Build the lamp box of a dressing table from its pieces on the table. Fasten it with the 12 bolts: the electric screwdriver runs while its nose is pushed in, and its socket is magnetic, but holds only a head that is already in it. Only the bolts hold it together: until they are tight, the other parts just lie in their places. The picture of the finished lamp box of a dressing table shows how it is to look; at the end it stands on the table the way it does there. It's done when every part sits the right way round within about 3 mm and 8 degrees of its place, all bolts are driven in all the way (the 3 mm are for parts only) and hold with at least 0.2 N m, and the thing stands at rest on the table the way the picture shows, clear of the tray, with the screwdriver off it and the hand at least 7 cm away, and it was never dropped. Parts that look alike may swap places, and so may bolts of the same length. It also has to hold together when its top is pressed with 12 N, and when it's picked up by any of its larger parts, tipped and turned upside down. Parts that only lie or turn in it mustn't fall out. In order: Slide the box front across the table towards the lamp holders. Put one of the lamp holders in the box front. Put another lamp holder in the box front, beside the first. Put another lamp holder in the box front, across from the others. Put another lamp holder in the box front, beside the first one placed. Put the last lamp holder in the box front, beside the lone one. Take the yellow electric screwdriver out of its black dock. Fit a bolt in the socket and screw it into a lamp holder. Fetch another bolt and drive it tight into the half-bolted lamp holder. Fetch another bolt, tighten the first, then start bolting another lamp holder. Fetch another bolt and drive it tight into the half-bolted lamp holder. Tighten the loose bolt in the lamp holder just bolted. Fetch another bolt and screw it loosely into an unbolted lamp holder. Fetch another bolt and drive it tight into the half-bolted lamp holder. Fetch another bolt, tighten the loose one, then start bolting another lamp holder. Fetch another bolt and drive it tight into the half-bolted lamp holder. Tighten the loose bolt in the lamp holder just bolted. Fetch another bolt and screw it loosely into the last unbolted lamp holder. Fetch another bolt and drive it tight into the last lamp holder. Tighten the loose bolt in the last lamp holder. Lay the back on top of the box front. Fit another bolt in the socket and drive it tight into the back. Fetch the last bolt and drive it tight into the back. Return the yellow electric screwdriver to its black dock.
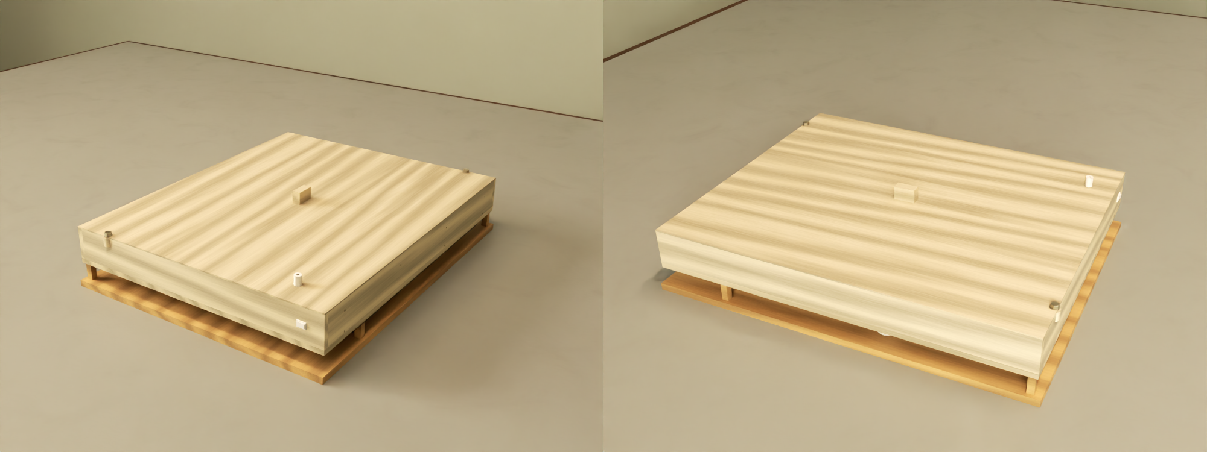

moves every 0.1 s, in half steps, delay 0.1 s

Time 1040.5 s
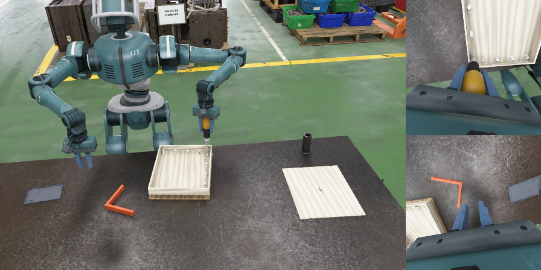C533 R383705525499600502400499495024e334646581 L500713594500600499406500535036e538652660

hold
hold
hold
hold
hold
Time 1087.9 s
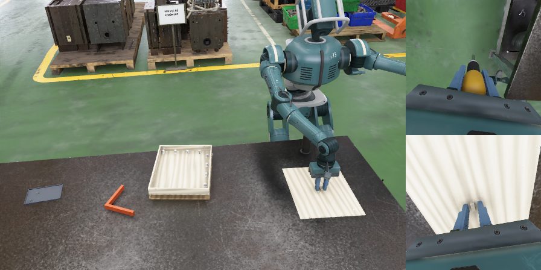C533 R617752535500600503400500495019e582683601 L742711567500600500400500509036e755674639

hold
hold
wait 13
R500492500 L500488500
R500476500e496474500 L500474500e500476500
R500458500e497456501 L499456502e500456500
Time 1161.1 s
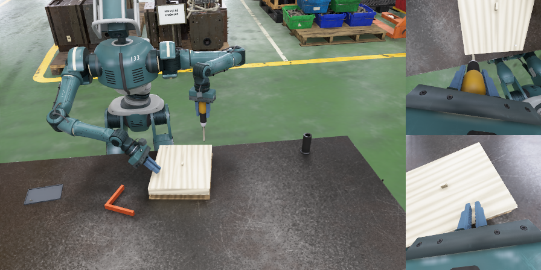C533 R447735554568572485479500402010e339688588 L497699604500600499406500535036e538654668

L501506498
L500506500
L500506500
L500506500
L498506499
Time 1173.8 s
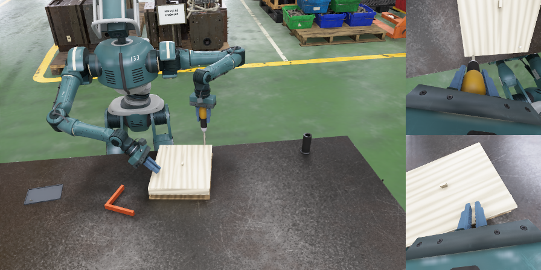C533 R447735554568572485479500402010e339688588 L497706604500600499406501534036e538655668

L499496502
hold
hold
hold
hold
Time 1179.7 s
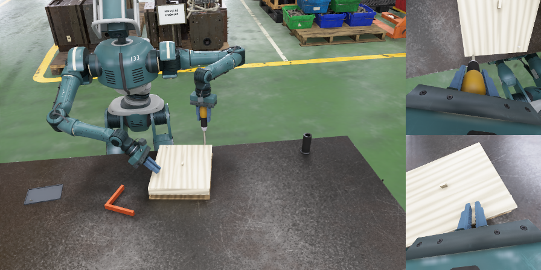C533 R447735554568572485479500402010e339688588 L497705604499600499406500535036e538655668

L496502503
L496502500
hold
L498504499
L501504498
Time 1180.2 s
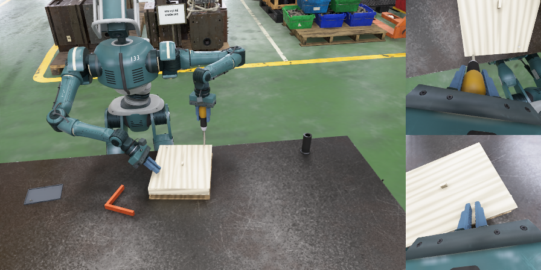C533 R447735554568572485479500402010e339688588 L497705604500600499406501534036e538655668

hold
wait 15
L498504499
L498506499
L498508499
L500510500
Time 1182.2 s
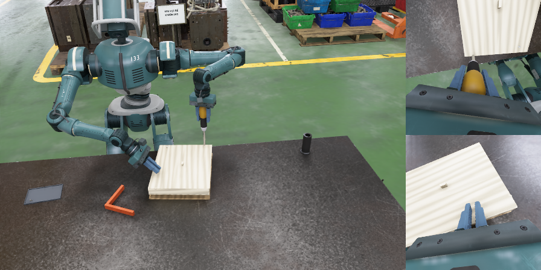C533 R447735554568572485479500402010e339688588 L497705604500600499406500534036e538655668

L500512500
hold
hold
hold
hold
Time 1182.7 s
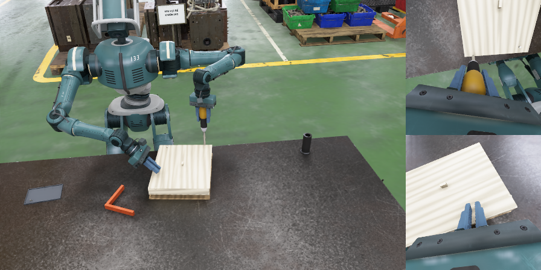C533 R447735554568572485479500402010e339688588 L497706604500600499406501534036e538655668

L500506500
L500502500
L500498500
L498498499
hold
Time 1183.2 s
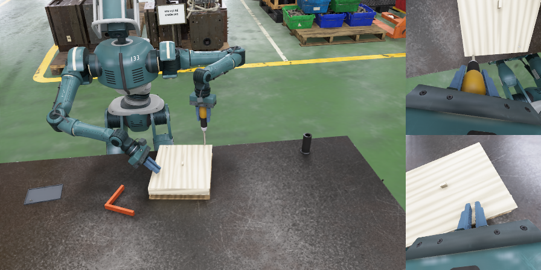C533 R447735554568572485479500402010e339688588 L497705604500600499406500534036e538655668

hold
L500502500
hold
hold
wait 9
L500498500
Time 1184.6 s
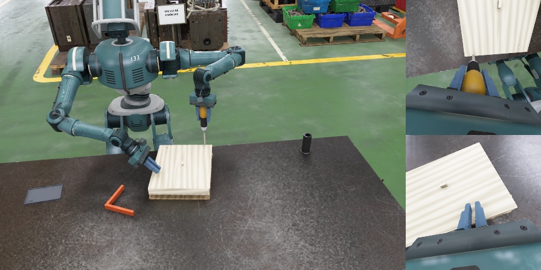C533 R447735554568572485479500402010e339688588 L497705604500600499406500534036e538655668

L500496500
hold
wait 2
L498498499
L498500499
hold
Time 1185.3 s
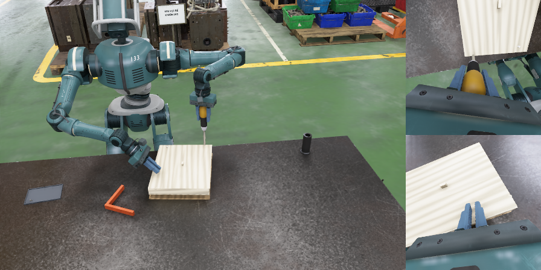C533 R447735554568572485479500402010e339688588 L497705604500600499406500534036e538655668

hold
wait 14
L501498498
L499498497
L496498498
L496498498
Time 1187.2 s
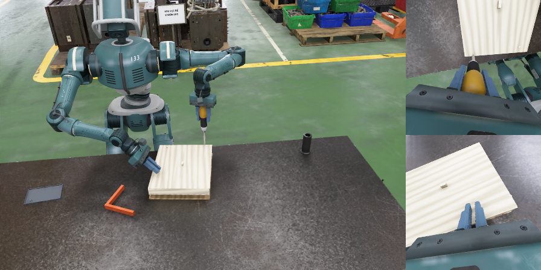C533 R447735554568572485479500402010e339688588 L497705604500600500406500534036e538655668

L498500495
L502500496
L504498500
L504498502
L500498504497500501500
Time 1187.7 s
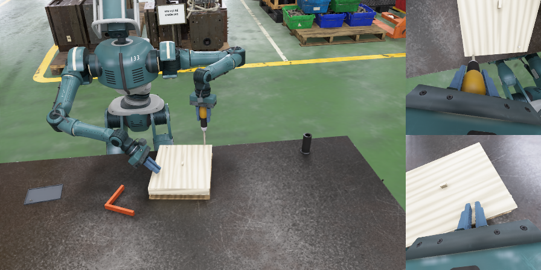C533 R447735554568572485479500402010e339688588 L497705604500600499406500535036e538655667

L495500504
L494500503
L494500499
L496500495
L499502493
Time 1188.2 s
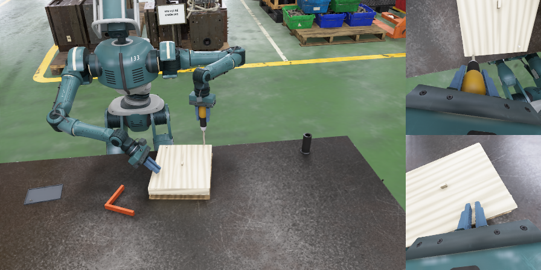C533 R447735554568572485479500402010e339688588 L496705604500600499406500535036e538655668

L504502493
L505502496
L504502500
L504502502
L501502503
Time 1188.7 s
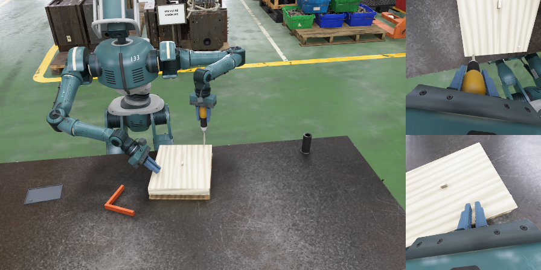C533 R447735554568572485479500402010e339688588 L497705604499600499406500535036e538655668

L499502502
L497502501
hold
L496502498
L499502497
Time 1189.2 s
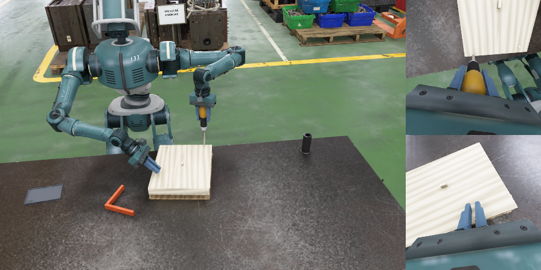C533 R447735554568572485479500402010e339688588 L497705604500600499406500535036e538655668

hold
L500502500
hold
hold
L500502500
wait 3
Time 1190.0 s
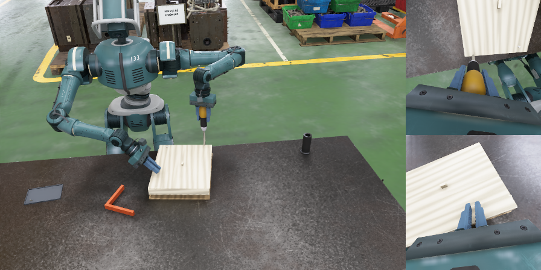C533 R447735554568572485479500402010e339688588 L497705604500600499406500535036e538655668

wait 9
L500506500
L500508500
L500510500
L500510500
L500510500
hold
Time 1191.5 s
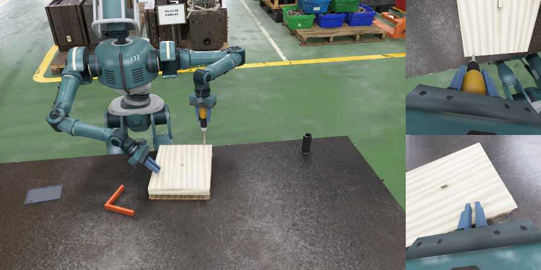C533 R447735554568572485479500402010e339688588 L497706604500600499406500535036e538655668

hold
hold
L501506498
L501504498
L501498498
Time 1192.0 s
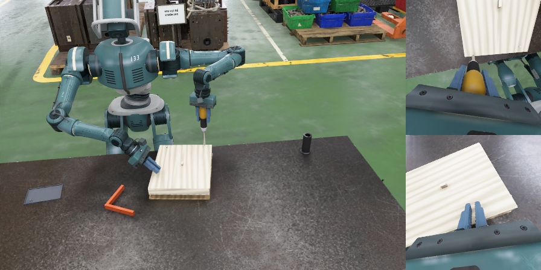C533 R447735554568572485479500402010e339688588 L497706604500600499406500535036e538655668

L501496498
hold
hold
hold
hold
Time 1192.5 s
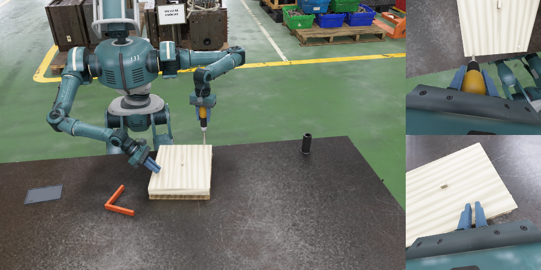C533 R447735554568572485479500402010e339688588 L497705604499600499406500535036e538655668

hold
hold
hold
hold
hold
hold
hold
hold
hold
hold
hold
L500500500
hold
L500498500
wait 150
L499498497
L497498496
L498498495
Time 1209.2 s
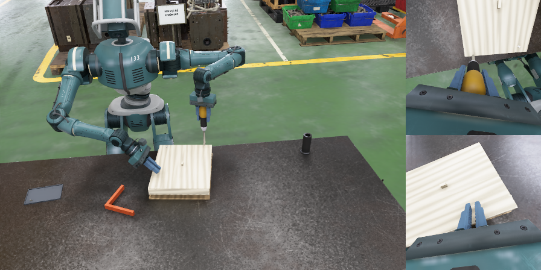C533 R447735554568572485479500402010e339688588 L497705604499600499406500535036e538655668

hold
L501500498
L502500501
L501500503
L500500504
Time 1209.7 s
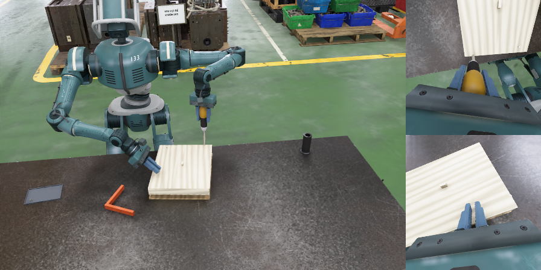C533 R447735554568572485479500402010e339688588 L497705604500600499406500535036e538655668

L498500504
L496498503
L496498500
L497498496
hold
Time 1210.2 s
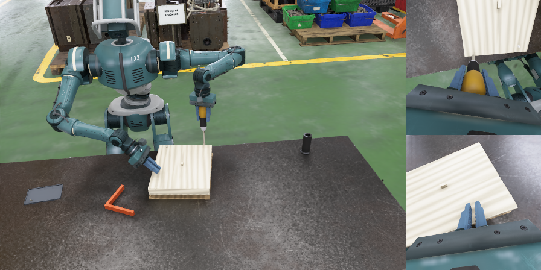C533 R447735554568572485479500402010e339688588 L497705604500600499406500535036e538655668

L500500496
L502500496
L504500497
L502500501
L501502503
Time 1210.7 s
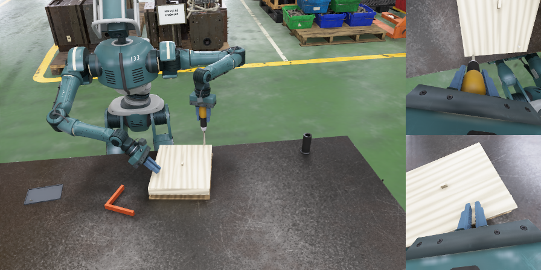C533 R447735554568572485479500402010e339688588 L497705604500600500406500535036e538655668

L499502502
L497502501
L496502498
L495502497
L496502498
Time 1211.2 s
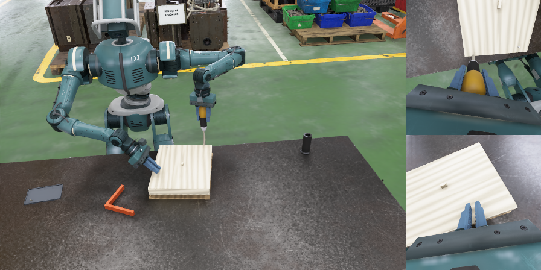C533 R447735554568572485479500402010e339688588 L497705604500600499406500535036e538655668

hold
hold
hold
L498504499
hold
L498502499
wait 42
L497500496
hold
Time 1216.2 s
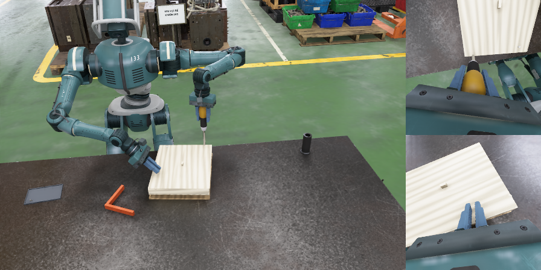C533 R447735554568572485479500402010e339688588 L497705604500600499406501535036e538655667

hold
L498500499
hold
hold
hold
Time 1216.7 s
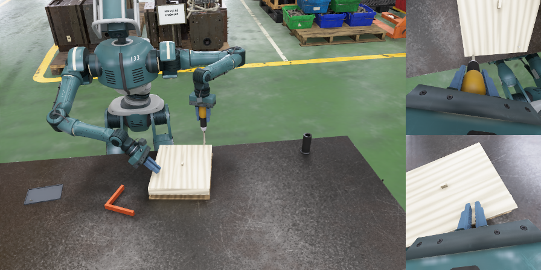C533 R447735554568572485479500402010e339688588 L497705604500600500406500535036e538655667

hold
hold
hold
hold
hold
hold
hold
hold
hold
hold
hold
hold
hold
hold
L496500498
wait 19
L499498497
hold
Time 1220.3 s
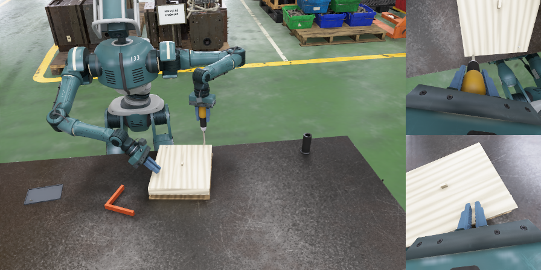C533 R447735554568572485479500402010e339688588 L496705604500600500406500535036e538655667

hold
hold
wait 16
L499498497
hold
hold
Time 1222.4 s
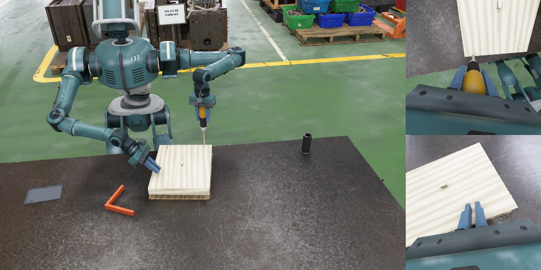C533 R447735554568572485479500402010e339688588 L496705604500600500406500535036e538655667

hold
hold
L500500496
hold
hold
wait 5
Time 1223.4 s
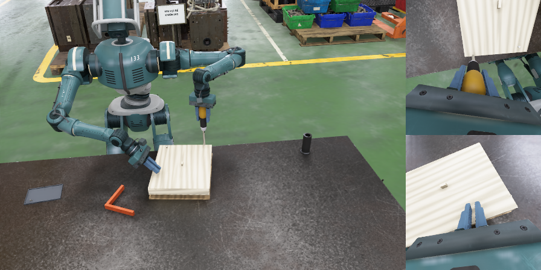C533 R447735554568572485479500402010e339688588 L497705603500600500406500535036e538655666

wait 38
L500498500
hold
L499498502
L499496502
L501496503
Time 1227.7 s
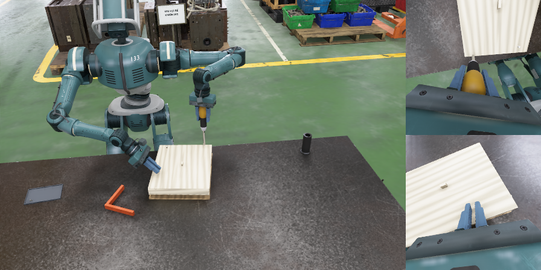C533 R447735554568572485479500402010e339688588 L497705604500600499406500535036e538655667

L502494501
L500490500
L499488502
L496482503
L495476504
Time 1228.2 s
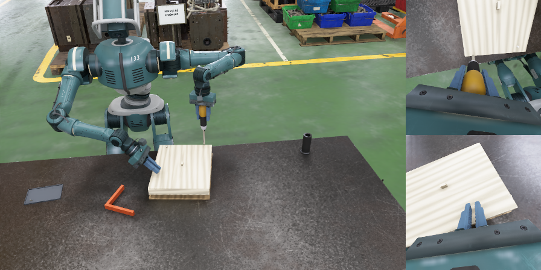C533 R447735553568572485479500402010e339688588 L497703604499600499406500535036e538655668

L495474504
L495478506
L498486504
L499494502
L500498500
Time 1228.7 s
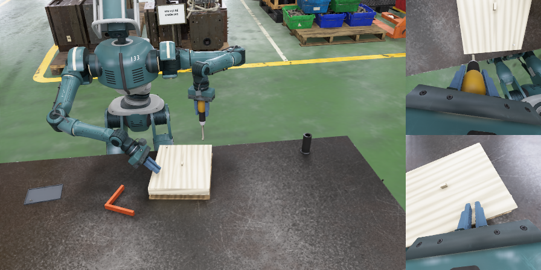C533 R447735554568572485479500402010e339688588 L496698605499600499406500535036e538654668

hold
hold
hold
hold
hold
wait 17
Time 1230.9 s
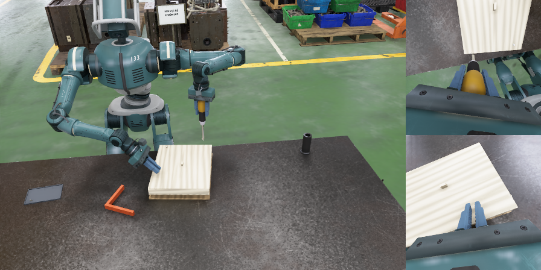C533 R447735554568572485479500402010e339688588 L496698605499600499406500535036e538654668

hold
hold
hold
hold
hold
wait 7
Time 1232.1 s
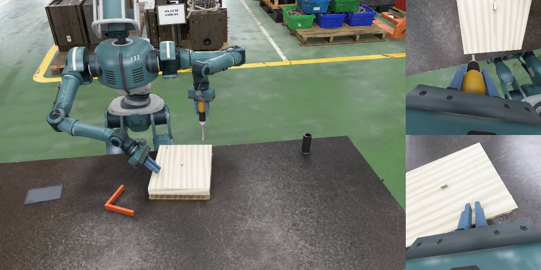C533 R447735554568572485479500402010e339688588 L496698605499600499406500535036e538654668

hold
hold
hold
hold
hold
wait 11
